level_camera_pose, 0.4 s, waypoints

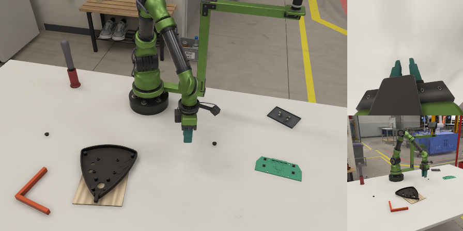R 48 796 778, 0 100 -1, -3 1 100, 24. Camera 878, 0 67 74, 100 0 0
R512699445500600499497501600024

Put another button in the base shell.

R539708453500600499489501599026
